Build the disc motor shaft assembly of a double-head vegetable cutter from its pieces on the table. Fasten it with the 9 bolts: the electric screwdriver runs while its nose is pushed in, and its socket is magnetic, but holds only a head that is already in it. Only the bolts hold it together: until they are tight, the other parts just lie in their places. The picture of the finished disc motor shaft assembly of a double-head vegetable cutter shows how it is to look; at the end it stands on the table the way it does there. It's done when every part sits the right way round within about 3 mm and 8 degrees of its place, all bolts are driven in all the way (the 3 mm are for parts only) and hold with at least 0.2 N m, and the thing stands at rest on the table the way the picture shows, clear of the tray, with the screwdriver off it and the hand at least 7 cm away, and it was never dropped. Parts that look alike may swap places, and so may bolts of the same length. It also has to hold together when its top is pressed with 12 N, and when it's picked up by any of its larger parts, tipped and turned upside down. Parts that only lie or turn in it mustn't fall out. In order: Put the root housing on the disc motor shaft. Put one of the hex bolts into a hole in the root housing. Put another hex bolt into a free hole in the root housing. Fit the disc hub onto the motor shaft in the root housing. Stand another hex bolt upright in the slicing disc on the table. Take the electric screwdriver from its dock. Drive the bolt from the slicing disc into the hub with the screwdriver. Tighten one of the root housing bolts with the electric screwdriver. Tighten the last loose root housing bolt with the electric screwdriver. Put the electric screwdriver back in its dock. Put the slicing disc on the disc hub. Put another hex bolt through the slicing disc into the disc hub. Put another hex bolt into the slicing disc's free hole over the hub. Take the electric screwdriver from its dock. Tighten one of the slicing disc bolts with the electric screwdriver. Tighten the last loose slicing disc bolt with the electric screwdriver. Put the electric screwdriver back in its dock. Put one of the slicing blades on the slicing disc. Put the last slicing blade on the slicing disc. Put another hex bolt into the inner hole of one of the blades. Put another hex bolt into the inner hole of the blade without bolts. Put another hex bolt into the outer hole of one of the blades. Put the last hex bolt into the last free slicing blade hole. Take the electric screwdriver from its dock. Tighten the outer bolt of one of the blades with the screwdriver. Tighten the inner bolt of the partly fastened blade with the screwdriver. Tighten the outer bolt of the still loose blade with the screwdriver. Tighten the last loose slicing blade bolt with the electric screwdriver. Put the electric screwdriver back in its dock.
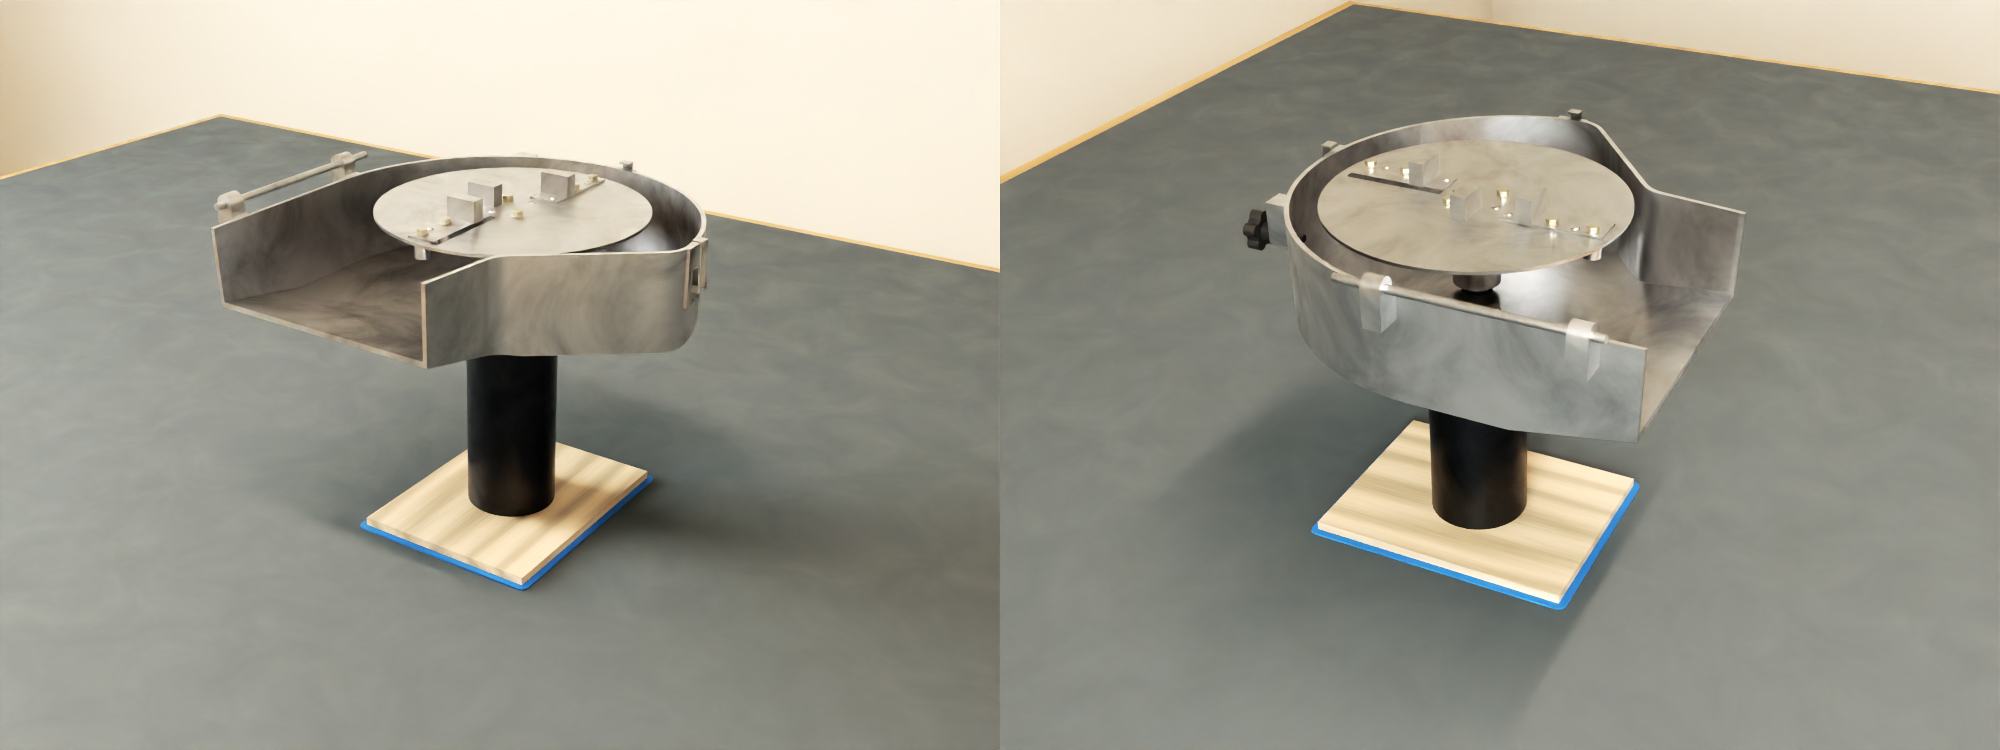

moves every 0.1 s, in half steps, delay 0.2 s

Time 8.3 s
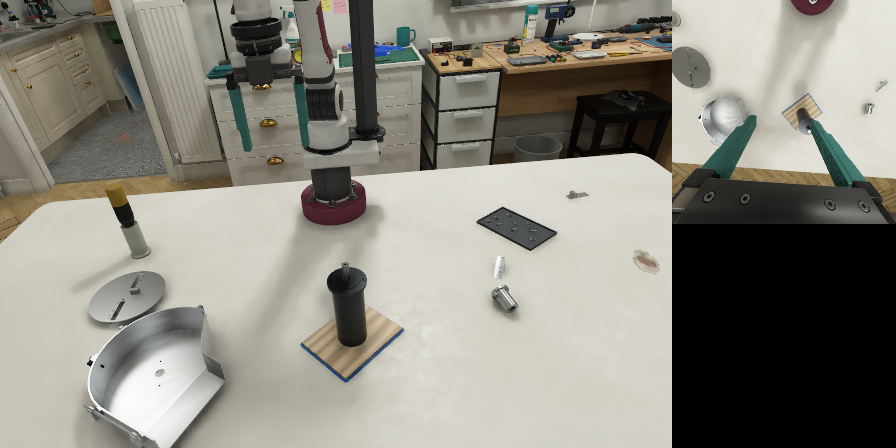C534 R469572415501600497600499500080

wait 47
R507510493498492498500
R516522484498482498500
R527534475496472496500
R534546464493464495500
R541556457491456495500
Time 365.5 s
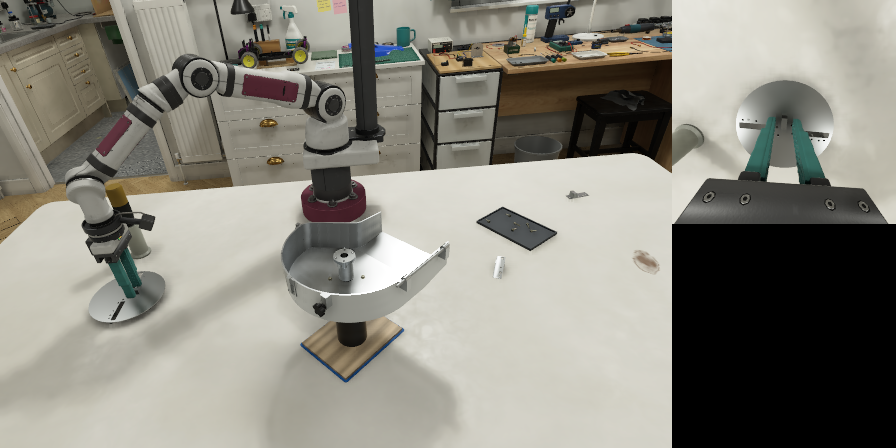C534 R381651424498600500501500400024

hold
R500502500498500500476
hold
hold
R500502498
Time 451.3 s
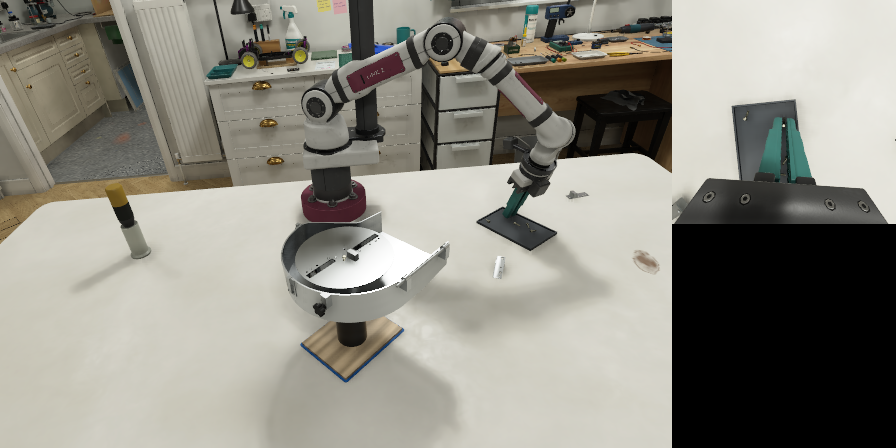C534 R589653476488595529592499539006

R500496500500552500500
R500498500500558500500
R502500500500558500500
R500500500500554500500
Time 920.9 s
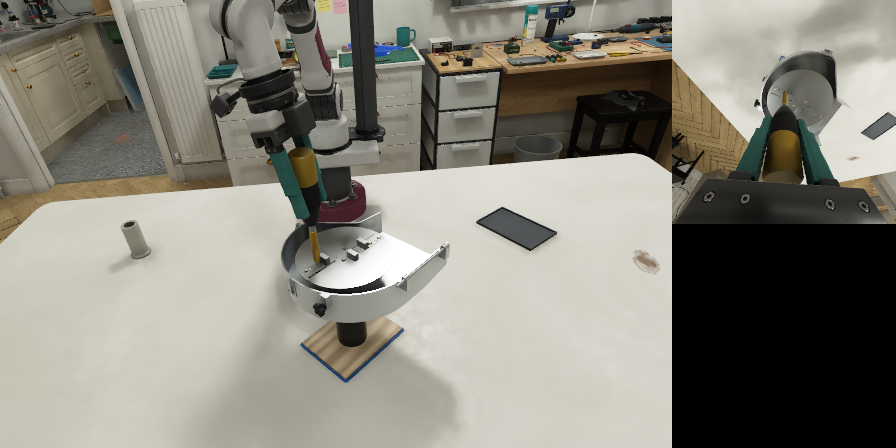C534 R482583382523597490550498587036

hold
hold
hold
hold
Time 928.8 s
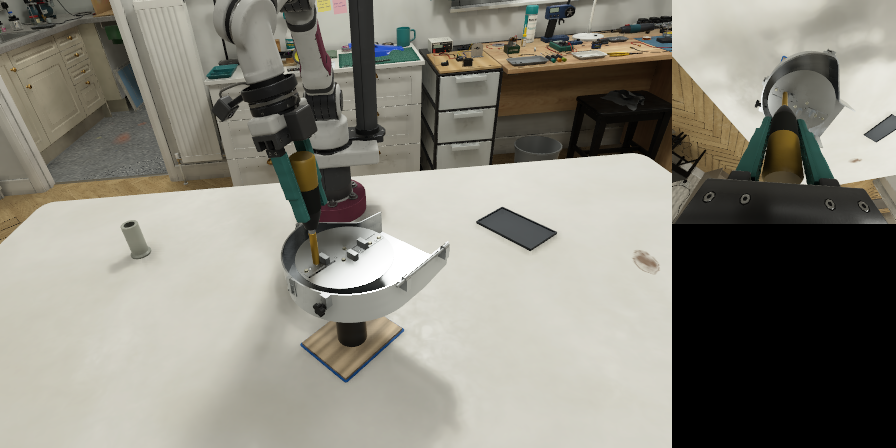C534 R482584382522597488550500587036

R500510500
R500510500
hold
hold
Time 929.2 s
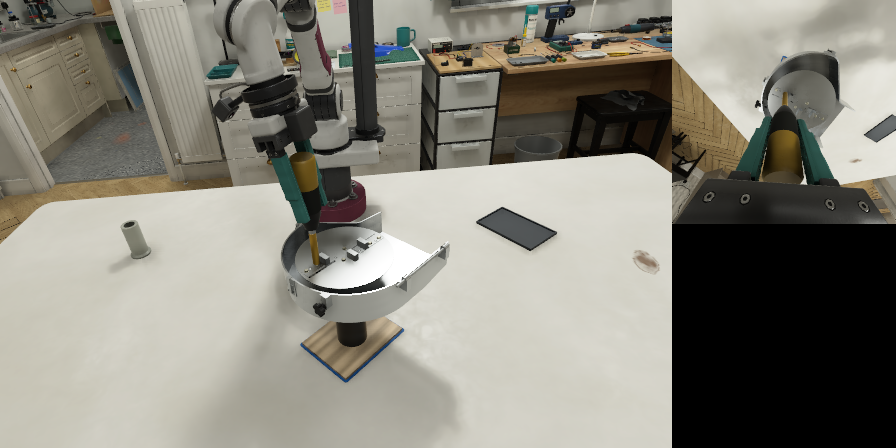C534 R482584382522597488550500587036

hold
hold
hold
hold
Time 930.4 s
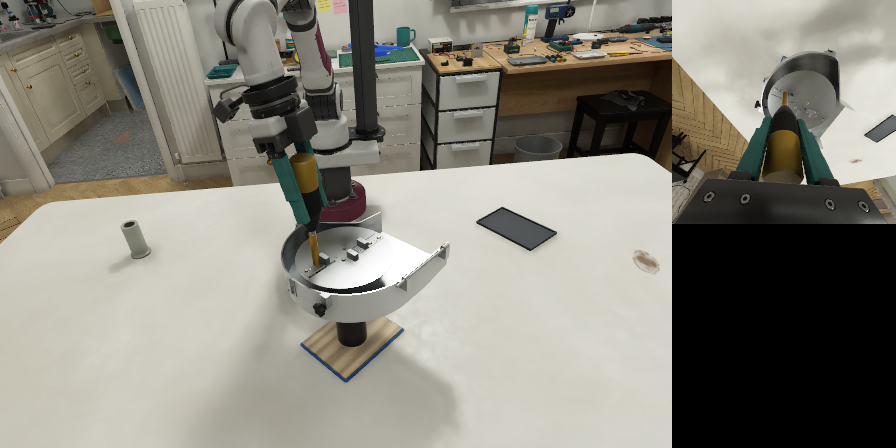C534 R482585382522597488550500587036

hold
R498508500
hold
R500508500
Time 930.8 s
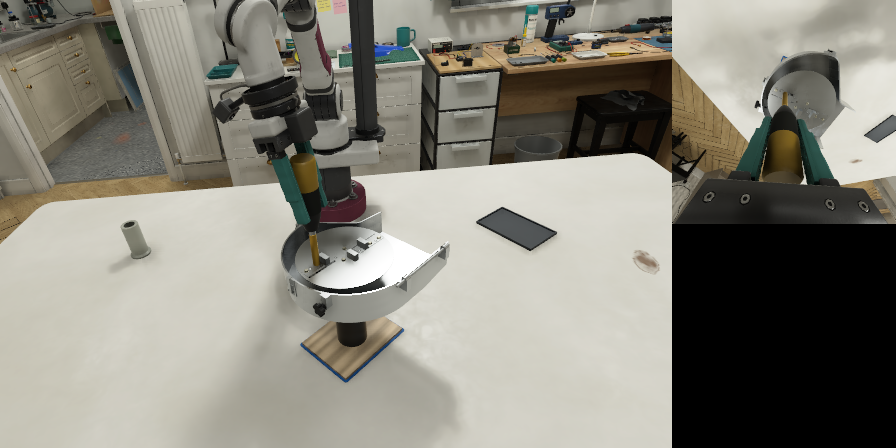C534 R482585382522597488550500587036

hold
hold
hold
hold
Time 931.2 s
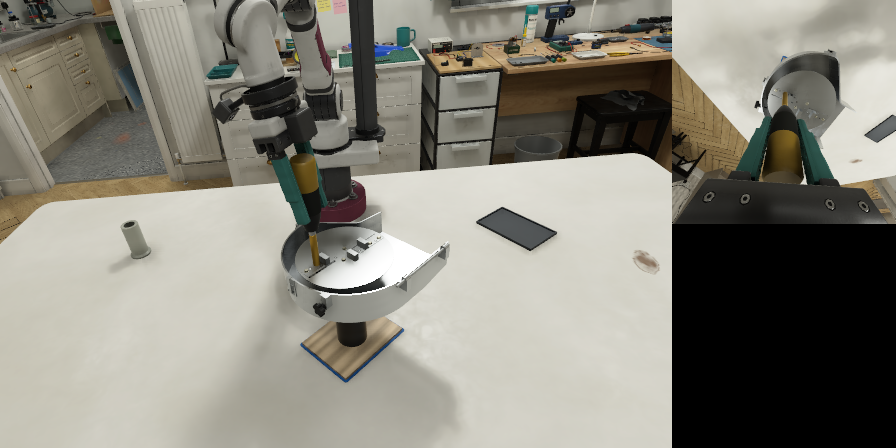C534 R482585382522597488550500587036

R498508500
hold
hold
hold
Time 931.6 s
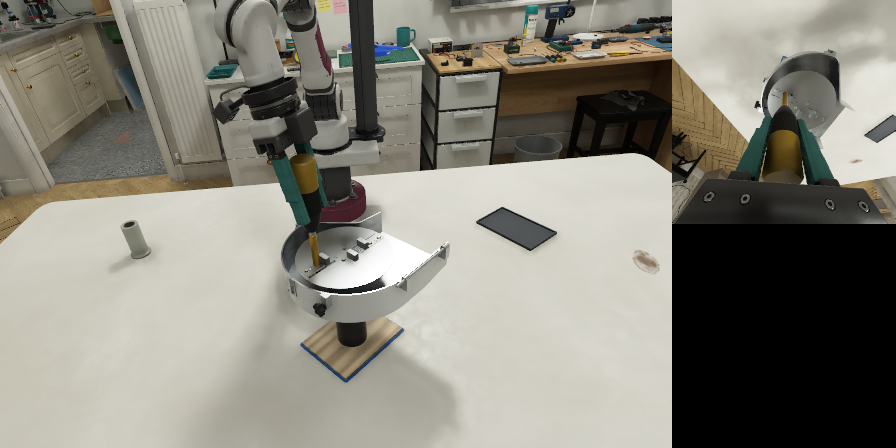C534 R482585382522597488550500587036

R500508500
hold
hold
hold
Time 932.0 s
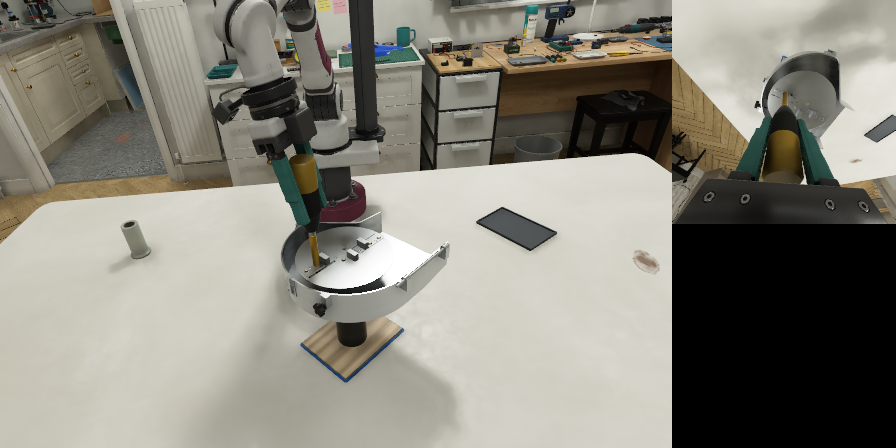C534 R482585382522597488550500587036

hold
hold
R500510500
hold
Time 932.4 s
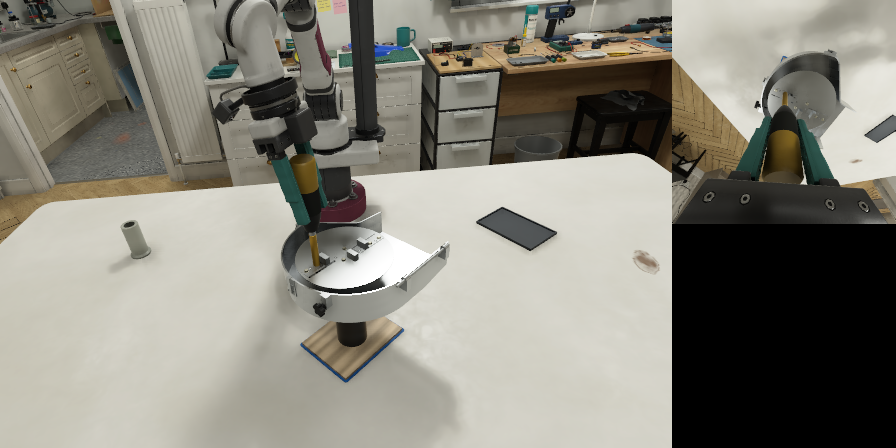C534 R482585382522597488550500587036

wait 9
R500508500
R500500498
R500490498
R500486500
R500482500
hold
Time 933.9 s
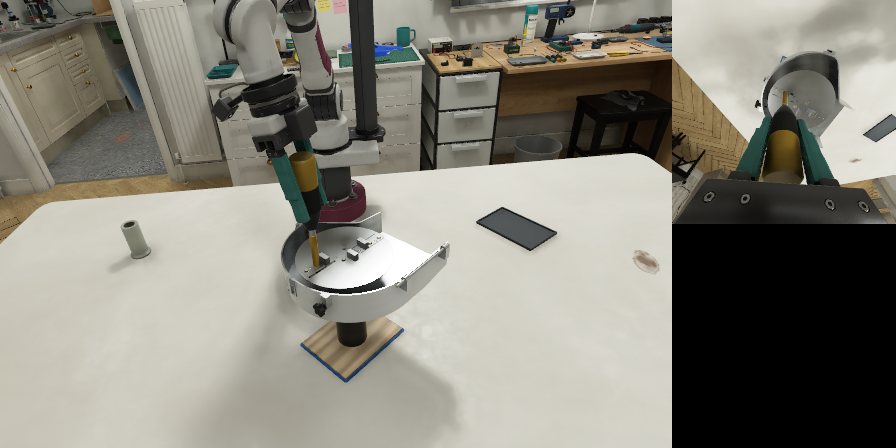C534 R482584382522597489550499587036

hold
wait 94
R500496500
R498482500
R496464500500502500500
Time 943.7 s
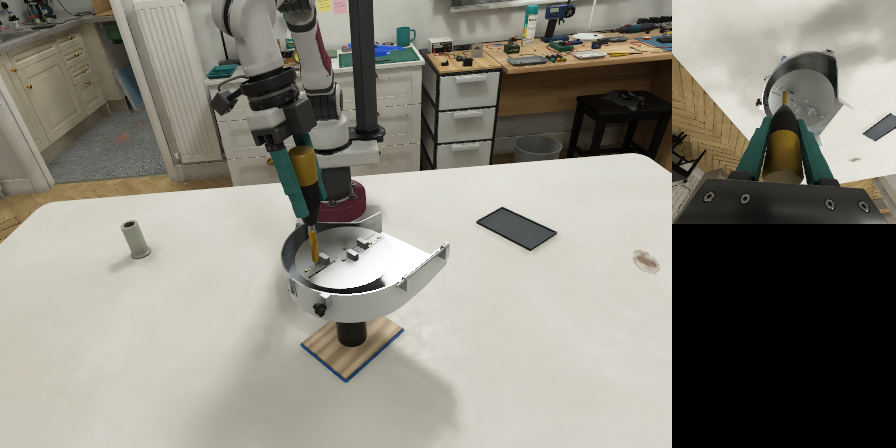C534 R482582382522597488550500587036

R468470500500516500500
R432488500502532502500
R404504503504544502500
R390512507504550504500
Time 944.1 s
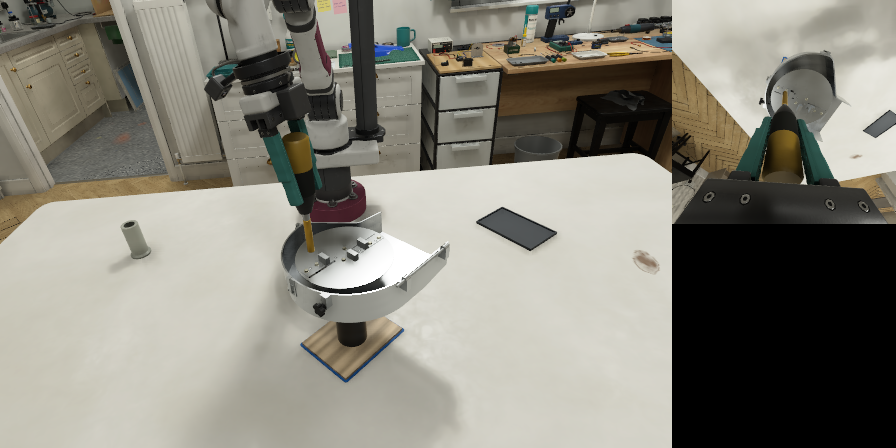C534 R479577382521597487554500584036

R387516515503552506500
R390518523502552504500
R393516529502552504500
R395514532502552504500
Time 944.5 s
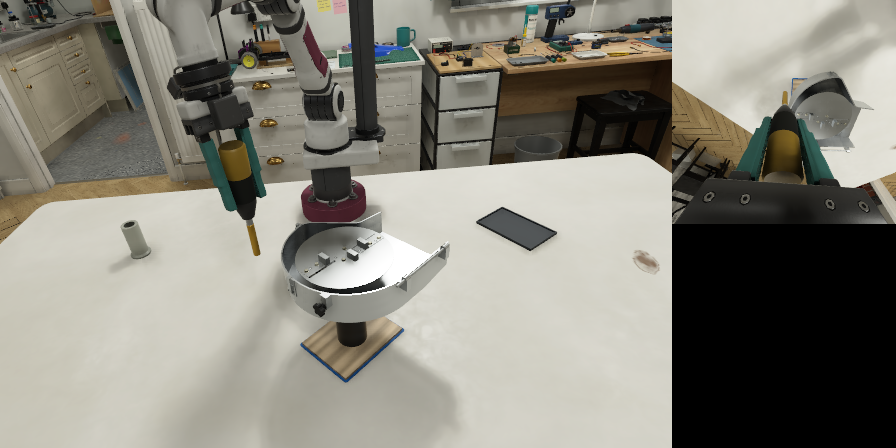C534 R457579384514598483580499560036

R395516536502550504500
R394518538502550504500
R399520546502550504500
R403522553502550502500
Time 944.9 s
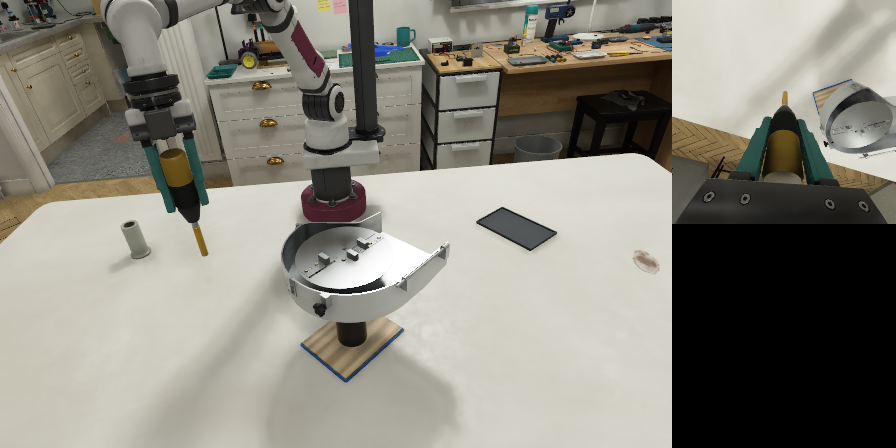C534 R434583391506598481597499525036

R408520559502552502500
R411520565502552504500
R413518568500550504500
R415516570500550502500
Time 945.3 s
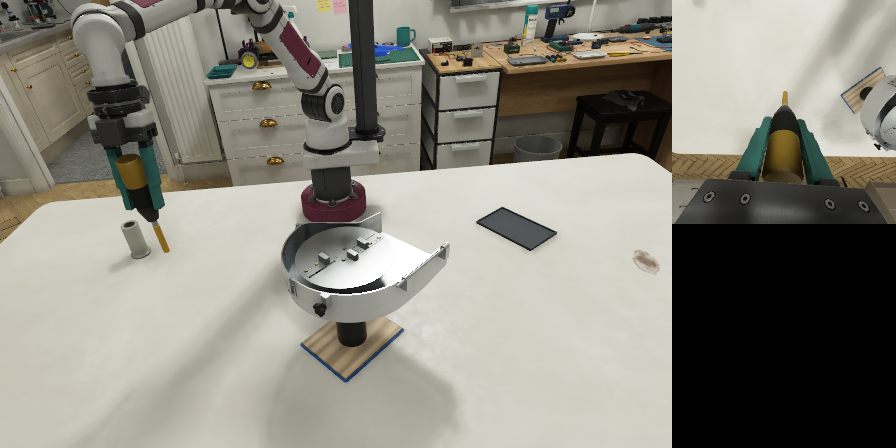C534 R414588403498598481599500486036

R418516574500550502500
R420520578500548504500
R427520581500548504500
R431518584498550502500
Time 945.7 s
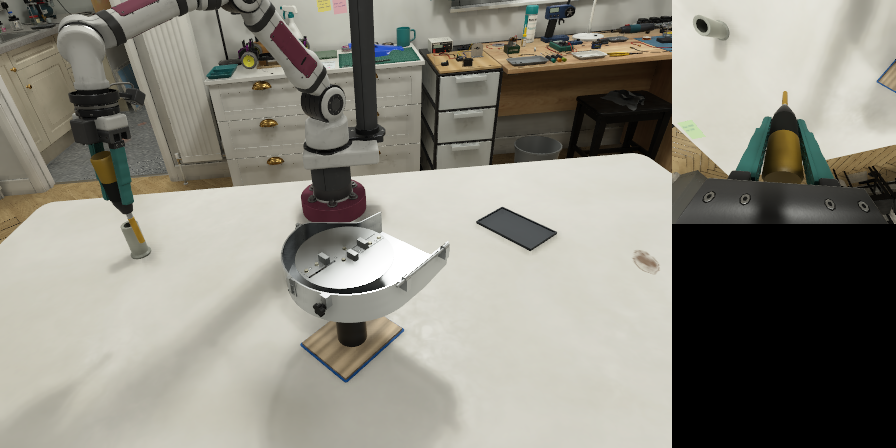C534 R396592418490598483587500451036

R436520590498550502500
R440520593500550502500
R443520597500548502500
R447522597498548504500
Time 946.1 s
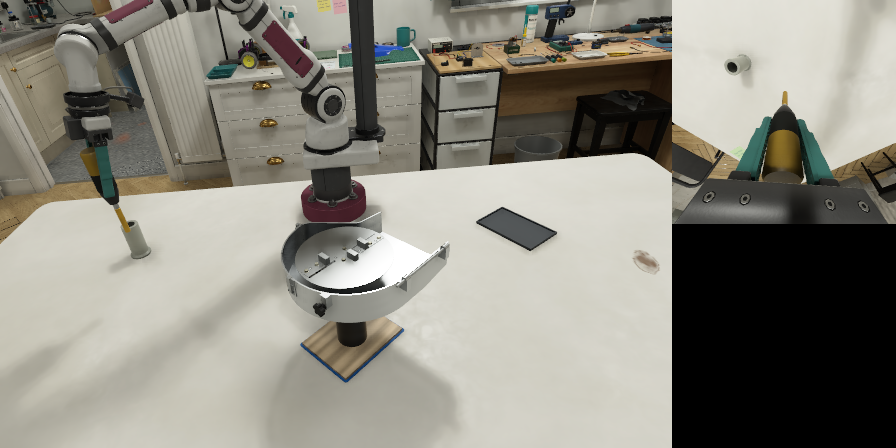C534 R381597436483598486563500423036

R456522592498544504500
R465520583498538504500
R477522559500528502500
R488522534500518500500
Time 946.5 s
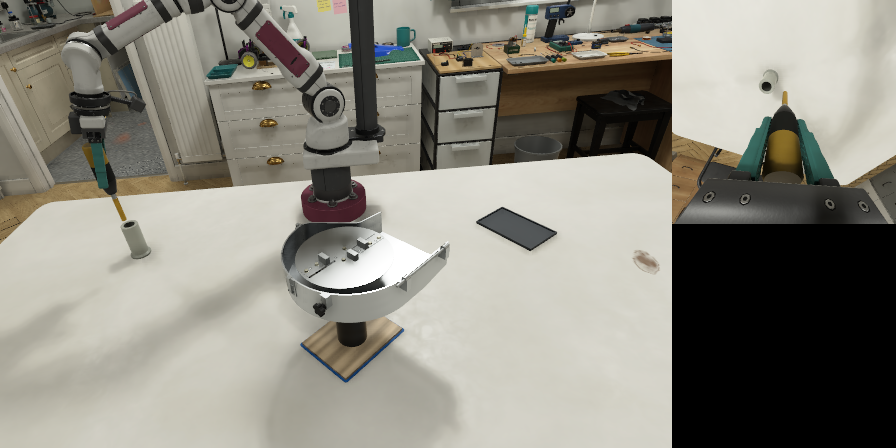C534 R370602456477597492532499405036

R496516517
hold
hold
hold
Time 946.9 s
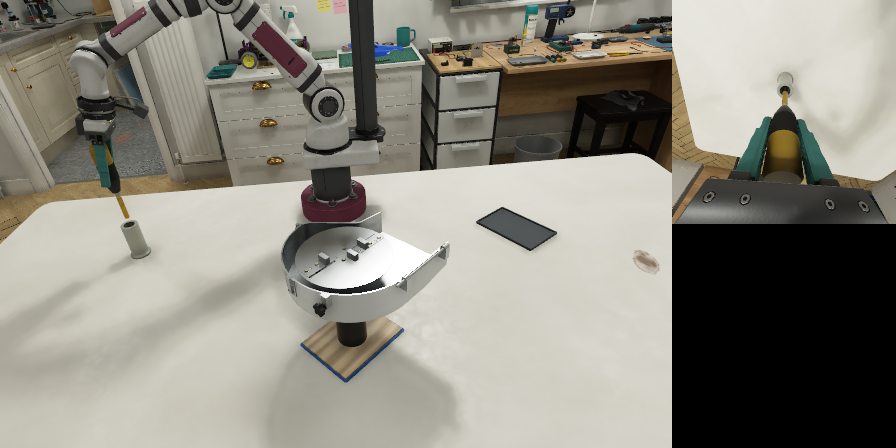C534 R367606464476597494518499402036

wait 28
R498512498
R498532496
R498552498500500502500
R500566500
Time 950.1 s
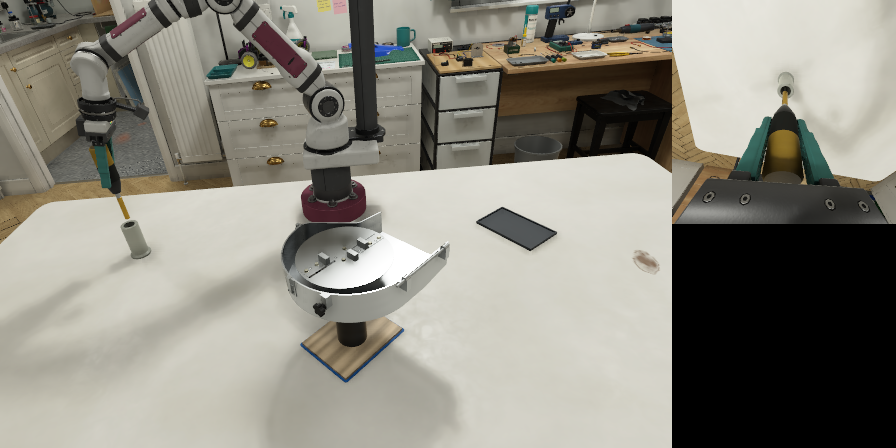C534 R366608464476597495518499402036

R502568500
R502564498
R502554498
R500540500
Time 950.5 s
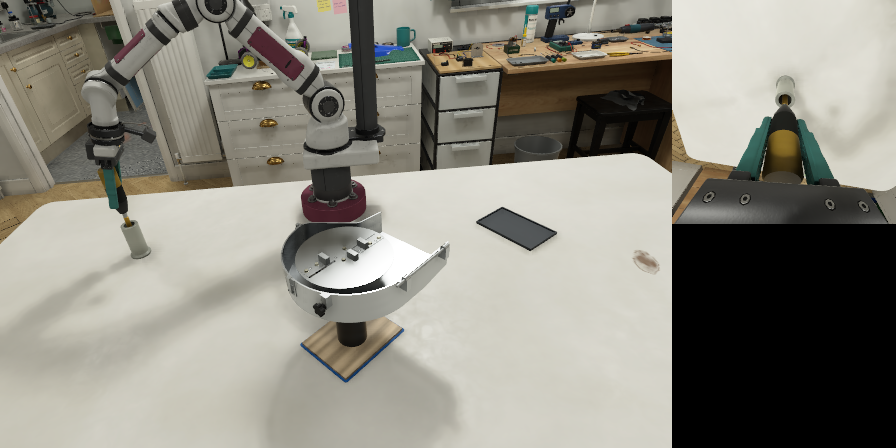C534 R366622464475597495518499402036

R500522500
hold
hold
hold
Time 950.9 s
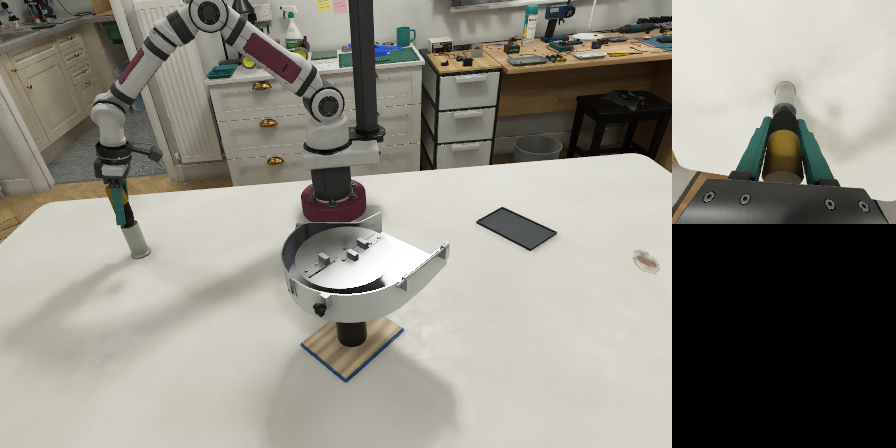C534 R366631464475597495518500402036

hold
hold
hold
hold
R502502498500500498520
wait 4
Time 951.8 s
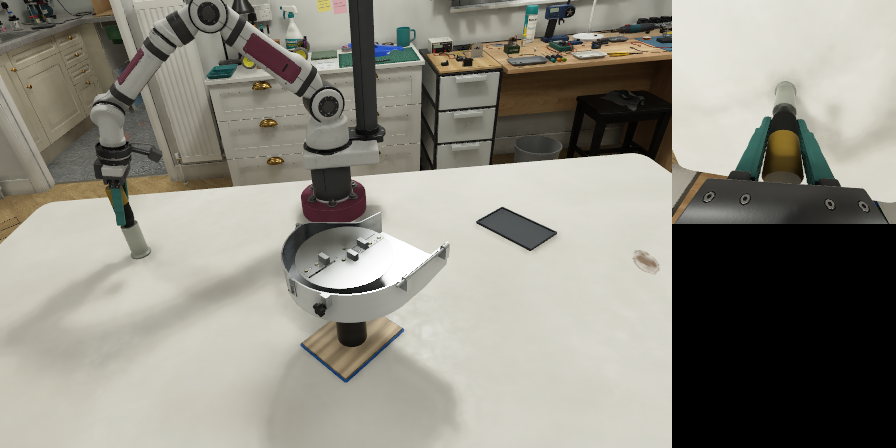C534 R366631464475597495518500402043

hold
hold
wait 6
R500494500
R502480502
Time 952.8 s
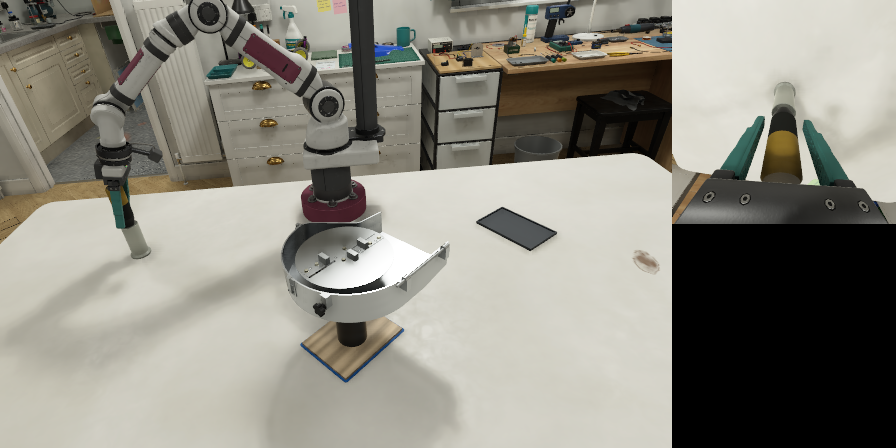C534 R366631464476597495518500402056

R508466503
R512456503
R512446503
R514436502500500500500
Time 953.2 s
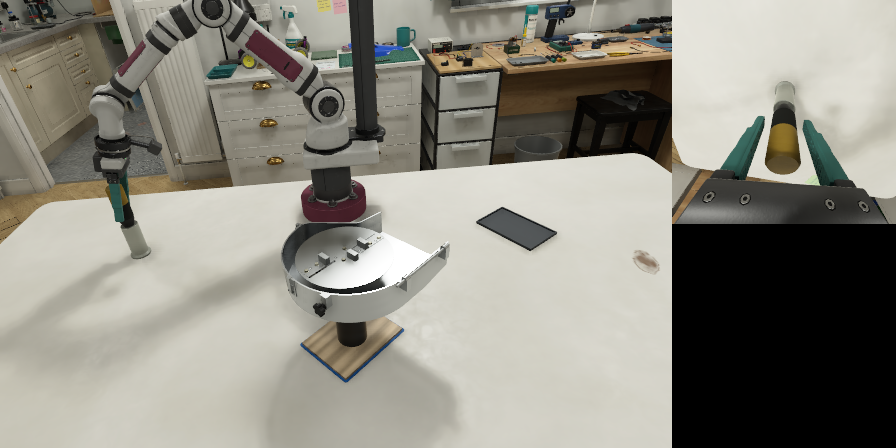C534 R367626464475597495518500402056

R514434502
R512442503
R510450503
R508460503
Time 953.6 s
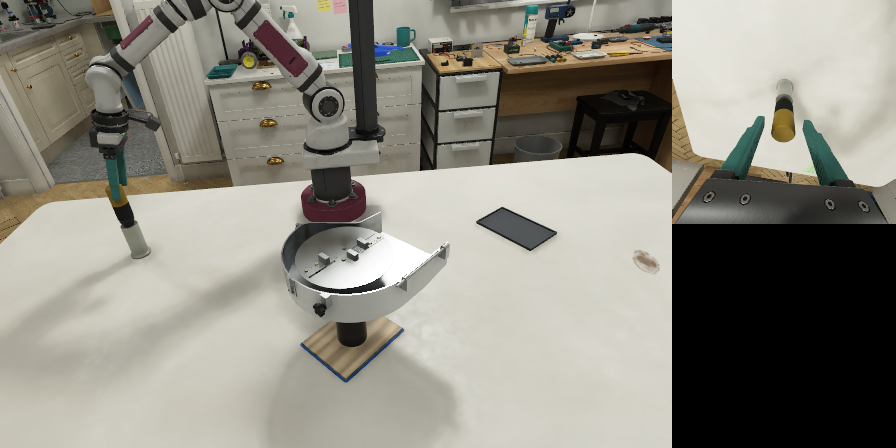C534 R370612465475597495518499402056

R506474501
R502488500
hold
hold
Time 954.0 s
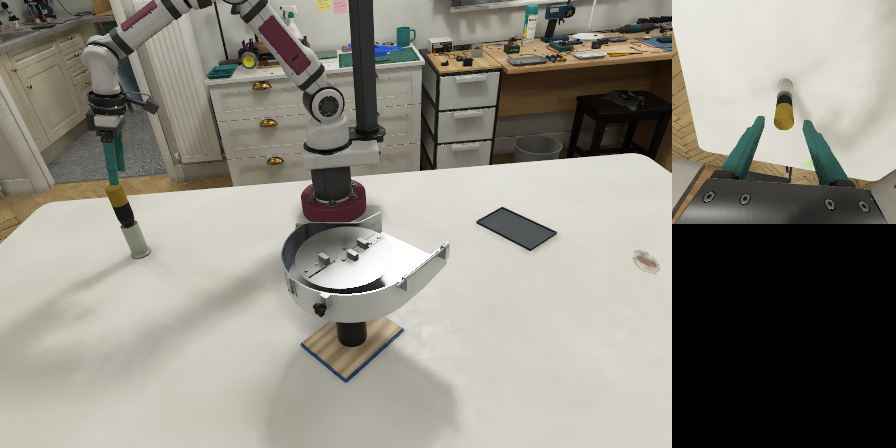C534 R372604465475597495518499402056

hold
hold
hold
hold
